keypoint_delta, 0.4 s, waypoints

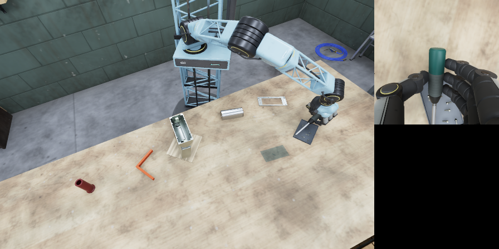R 660 899 631, 29 94 19, 57 0 -82, 25, tips 0 -26 176, 30 22 178, 0 22 178, -30 22 178. Base. Camera 970, -8 82 56, 100 10 0

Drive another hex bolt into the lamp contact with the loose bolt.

R492502503505498492491499518t500524491i500486496m500485495r500485495 B500500500
